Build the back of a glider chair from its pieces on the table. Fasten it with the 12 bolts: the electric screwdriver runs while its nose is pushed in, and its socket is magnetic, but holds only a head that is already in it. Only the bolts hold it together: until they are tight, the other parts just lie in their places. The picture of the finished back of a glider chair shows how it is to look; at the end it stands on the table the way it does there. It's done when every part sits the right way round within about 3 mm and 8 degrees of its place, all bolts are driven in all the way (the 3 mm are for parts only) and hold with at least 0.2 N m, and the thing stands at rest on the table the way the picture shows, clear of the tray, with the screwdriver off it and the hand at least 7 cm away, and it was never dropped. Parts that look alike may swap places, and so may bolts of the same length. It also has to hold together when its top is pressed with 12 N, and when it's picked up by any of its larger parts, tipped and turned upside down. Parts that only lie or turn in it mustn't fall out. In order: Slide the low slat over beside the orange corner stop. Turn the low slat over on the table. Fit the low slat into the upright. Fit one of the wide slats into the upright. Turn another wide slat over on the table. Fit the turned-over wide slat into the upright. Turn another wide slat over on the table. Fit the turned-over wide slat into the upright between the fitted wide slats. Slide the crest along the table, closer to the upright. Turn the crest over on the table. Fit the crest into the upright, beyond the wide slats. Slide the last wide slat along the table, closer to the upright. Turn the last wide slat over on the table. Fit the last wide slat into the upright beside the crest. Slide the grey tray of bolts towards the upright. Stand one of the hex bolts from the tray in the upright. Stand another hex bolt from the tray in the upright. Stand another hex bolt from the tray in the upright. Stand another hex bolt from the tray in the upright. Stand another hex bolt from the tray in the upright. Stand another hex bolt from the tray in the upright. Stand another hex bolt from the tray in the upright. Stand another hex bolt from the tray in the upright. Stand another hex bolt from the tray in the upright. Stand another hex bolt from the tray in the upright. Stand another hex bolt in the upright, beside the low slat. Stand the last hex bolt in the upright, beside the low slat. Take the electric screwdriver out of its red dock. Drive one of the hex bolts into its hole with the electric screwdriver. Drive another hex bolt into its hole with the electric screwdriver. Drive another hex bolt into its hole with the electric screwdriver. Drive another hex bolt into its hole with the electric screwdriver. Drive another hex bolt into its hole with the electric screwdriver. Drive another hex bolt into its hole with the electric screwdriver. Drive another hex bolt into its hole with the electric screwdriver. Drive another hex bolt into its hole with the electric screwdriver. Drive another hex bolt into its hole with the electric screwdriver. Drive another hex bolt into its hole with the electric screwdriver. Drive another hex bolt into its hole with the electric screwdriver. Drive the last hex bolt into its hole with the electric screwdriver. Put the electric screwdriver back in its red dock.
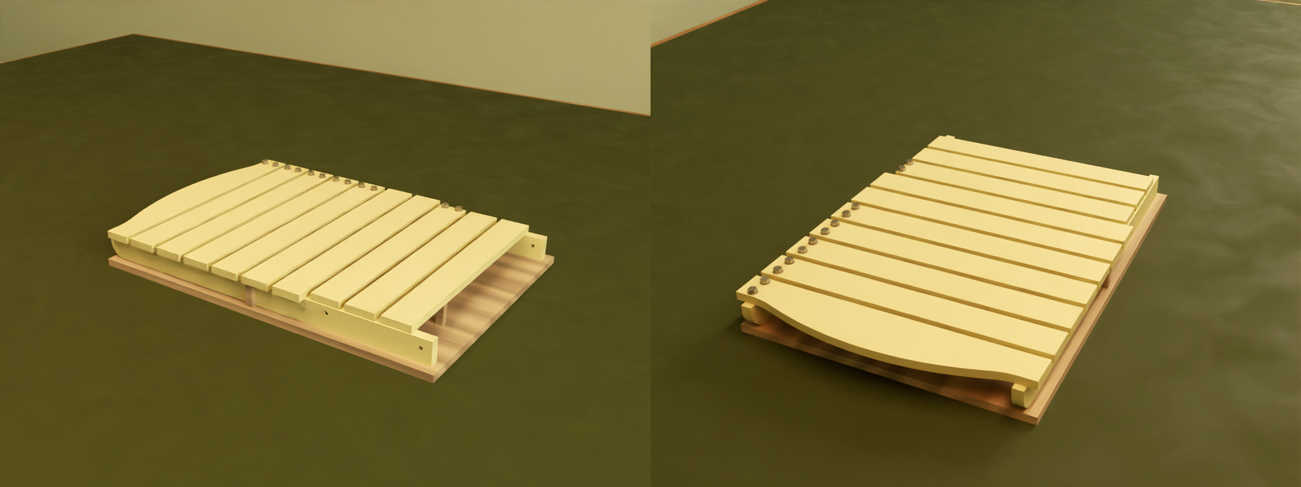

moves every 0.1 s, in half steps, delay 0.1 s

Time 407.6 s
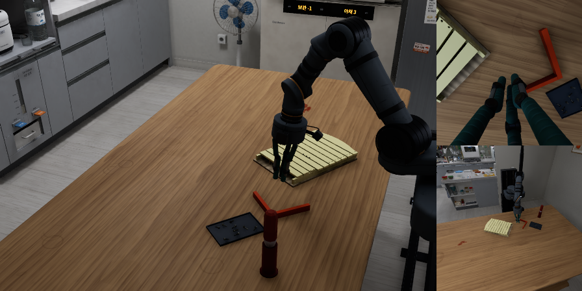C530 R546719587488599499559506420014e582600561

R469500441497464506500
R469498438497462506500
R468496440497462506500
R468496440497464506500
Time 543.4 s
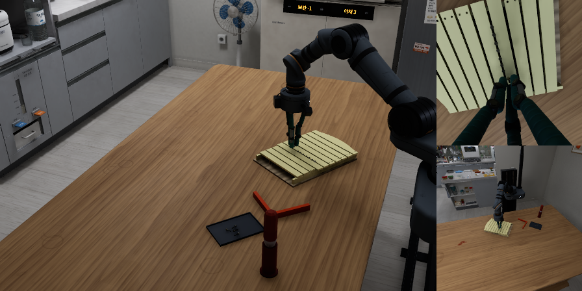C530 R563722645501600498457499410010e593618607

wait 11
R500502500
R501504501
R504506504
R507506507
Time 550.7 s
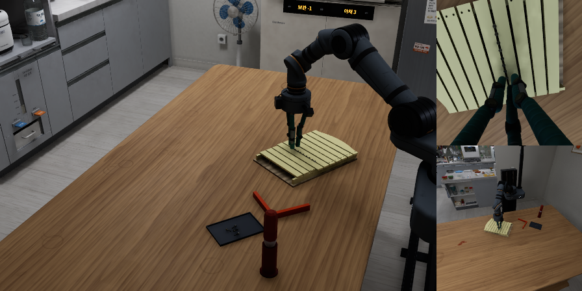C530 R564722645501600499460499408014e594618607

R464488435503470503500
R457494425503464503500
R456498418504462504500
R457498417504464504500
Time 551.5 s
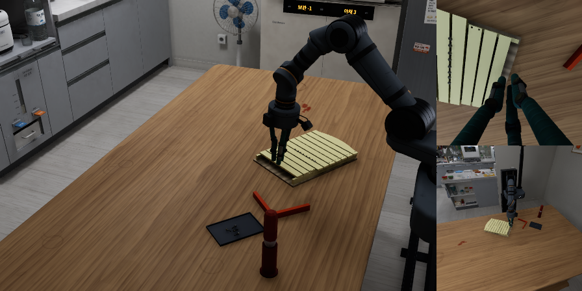C530 R546720613493600503511504401014e586606587

R454500420500462506500
R456500421500464506500
R454498419498464507500e487500463
R451498417500462508500
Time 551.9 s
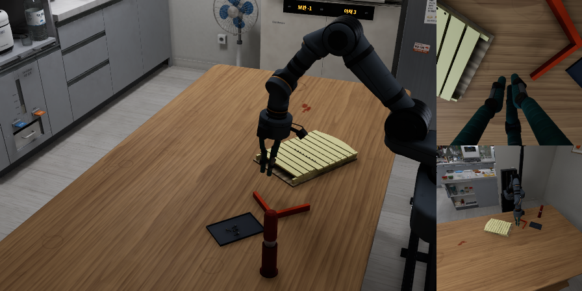C530 R536720595489599502538506408014e582604577

R456498418498462507500
R456496418498462507500
R454498417498462507500
R456498415498462507500
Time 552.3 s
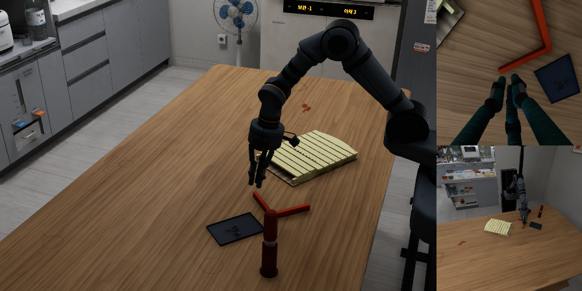C530 R526719577484599498563509423014e578604568

R457498417497464506500
R457498420497464506500
R456502421496462507500
R456508421496462507500
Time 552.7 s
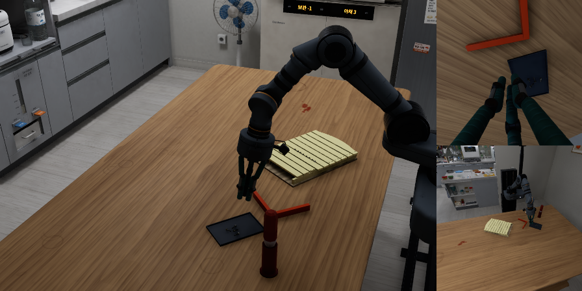C530 R517719559481598491581511443014e574606560

R460520425496468504500
R464528435496472504500
R473530454497480506500
R485524473498488504500
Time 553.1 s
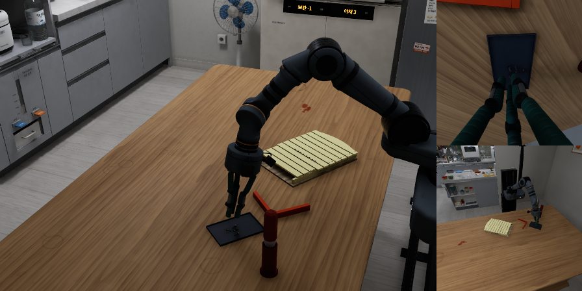C530 R508724544481597484592512463014e567612554

R495512489
hold
hold
hold
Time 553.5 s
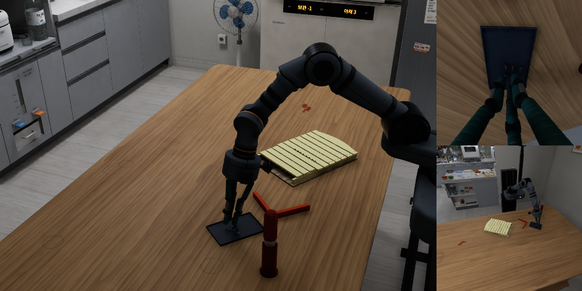C530 R507726542480597483593513466014e565614553

hold
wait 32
R501500501500498497500
R504502504504500493500
R507506507512500486500
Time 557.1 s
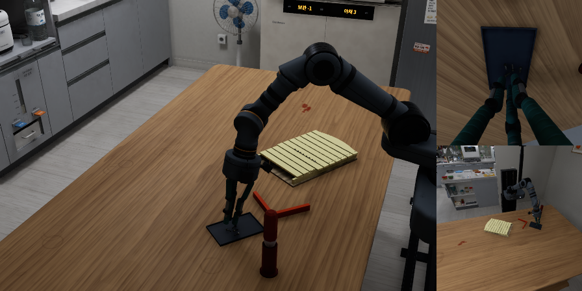C530 R507726542481597483593512466014e565614553

R512508510518500481500
R514508515522500477500
R516508517523502472500
R516508517523502472500
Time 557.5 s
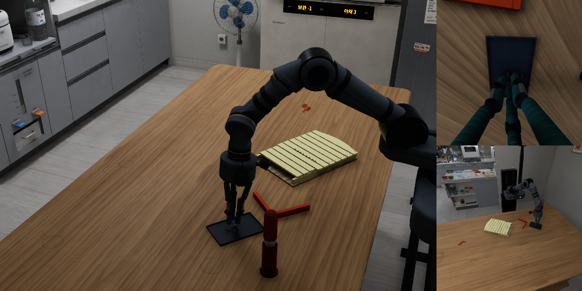C530 R510727544494600494595504468014e560617548

R517508515525502474500
R514508512522500479500
R510510507516500485500
R505510506509500492500
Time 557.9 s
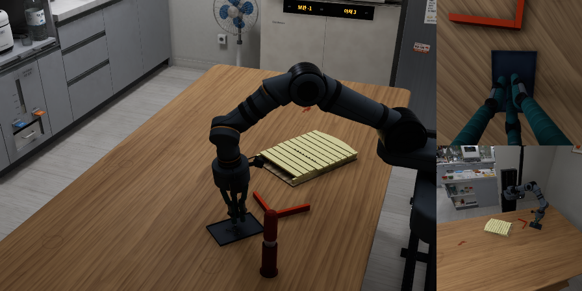C530 R513729547512599510594492466014e553624541

R503510503
R501508501
R500506500
R500506500
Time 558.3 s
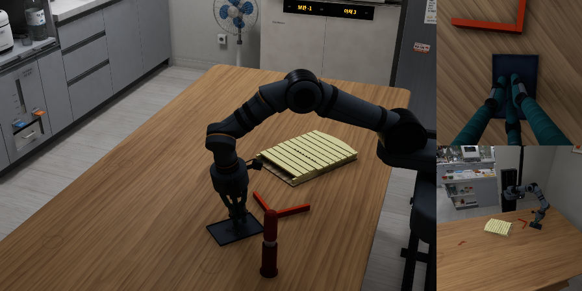C530 R514731548516598513593489466014e551627539

hold
hold
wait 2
R501504501
R504504504
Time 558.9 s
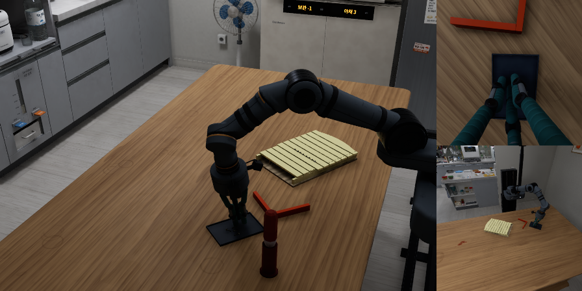C530 R514731548516598513593490466014e551627539

R507504504
R508504506
R507506504
R507506504
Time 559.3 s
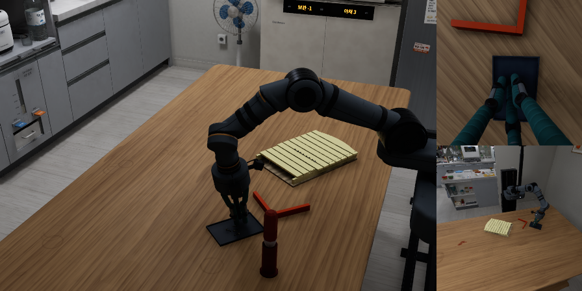C530 R515731549515598513593490466014e552626540

hold
R503504503
R503504503
hold
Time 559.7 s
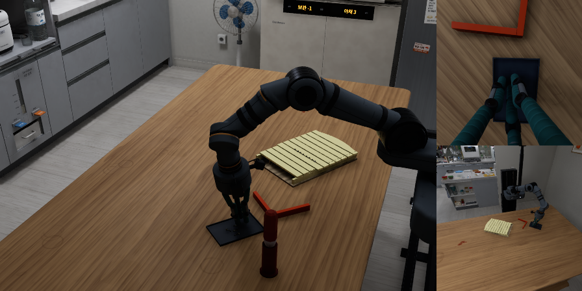C530 R515731549515598513594490466014e552625540

hold
R503500500
R501494501
R500490500
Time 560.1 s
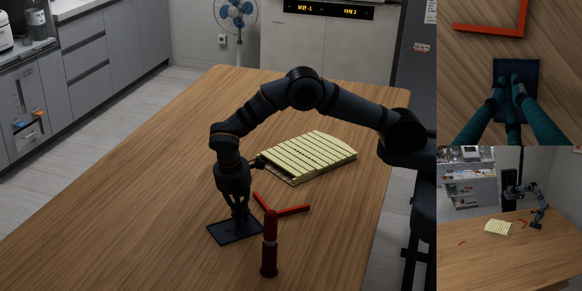C530 R515731550516598513593490466014e552625540

R500488500
R500488500
R500492500
R500496500
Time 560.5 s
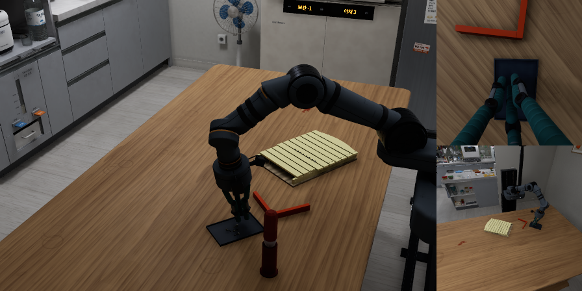C530 R515728550516598513593490466014e553624540

R500498500
hold
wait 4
R500498500
R500486500
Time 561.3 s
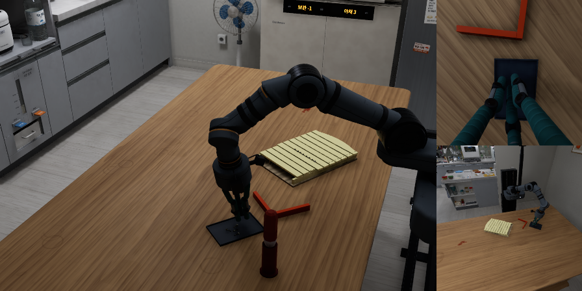C530 R515728550516598513593490466014e553624540

R500472500
R501464499
R500466497
R499478499
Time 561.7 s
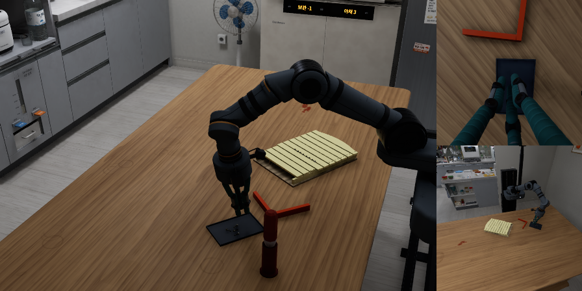C530 R515722550516598513593490466014e555621540

hold
hold
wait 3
R500498500
R500492500
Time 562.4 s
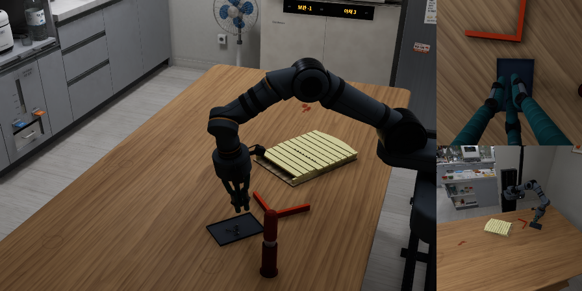C530 R515720549516598513593490466014e555620540

R500486500
R500490500e496490501
hold
hold
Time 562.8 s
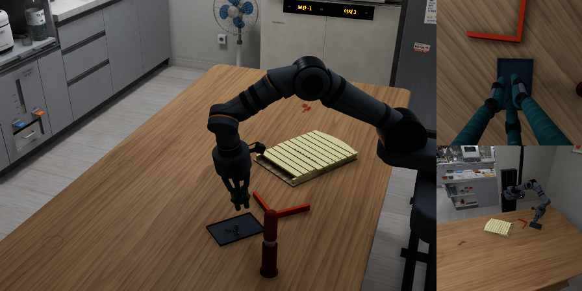C530 R515718549516598513593489466014e556618540

hold
hold
hold
hold
hold
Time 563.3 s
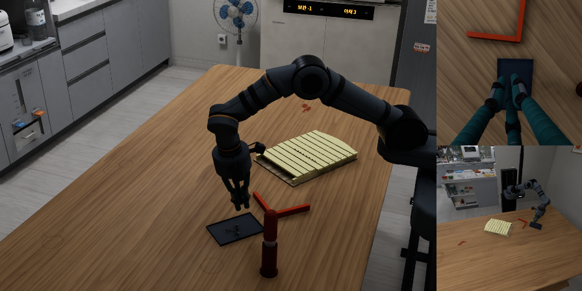C530 R515718549516598513593489466014e555618540

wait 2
R496502498496500504500
R492506494491500511500
R489508491485500517500
R485510487480500522500
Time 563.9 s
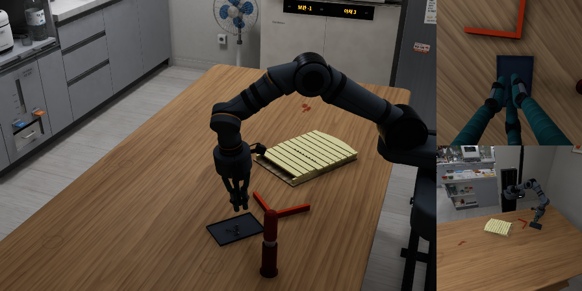C530 R514719549511599509594493466014e556617541

R481512485475502526500
R482516484475502529500
R482520484477500528500
R485524487478500523500
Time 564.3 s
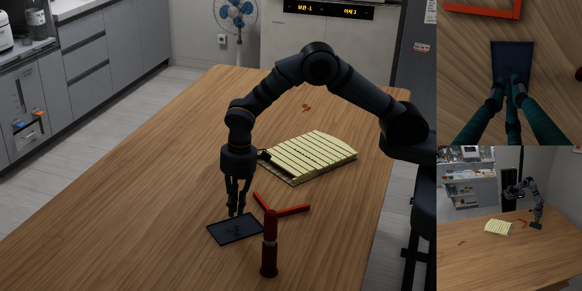C530 R510722545492599493594505466014e562612548

R487520493484500518500
R492514497490500512500
hold
hold
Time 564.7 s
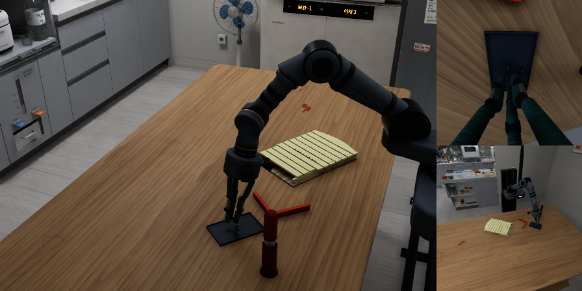C530 R508726544481597483593513465014e564613554

hold
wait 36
R503502500
R506506503
R508510506500502500500
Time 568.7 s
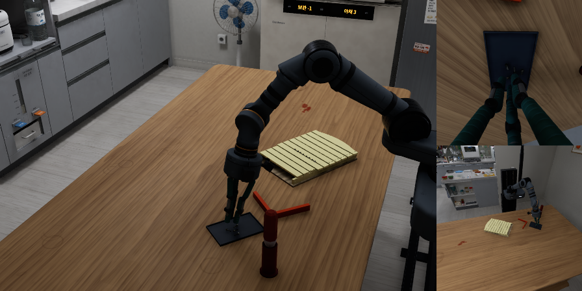C530 R508726544480597483593513465014e564613554

R511514509
R511516509500502500500
R510518507
R507516504501502499500
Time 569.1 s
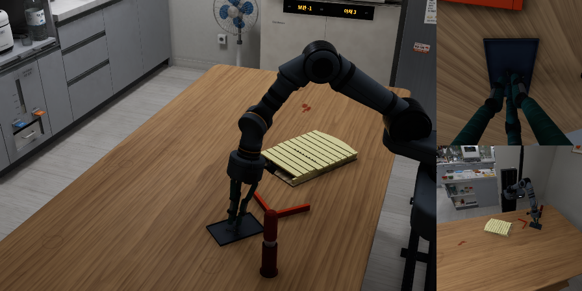C530 R510729545480597483592513464014e565614555

R503514503
R501512501500500500500
R500508500
R500504500
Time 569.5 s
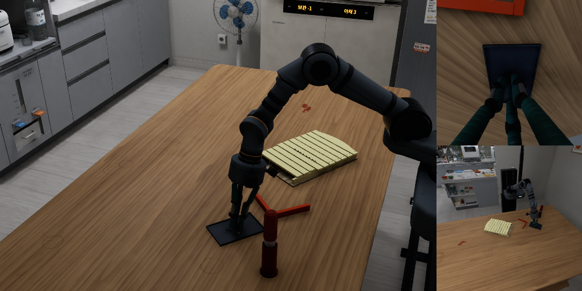C530 R511732546481597484592512463014e564616556

R500504500
hold
hold
R499504499500500500495
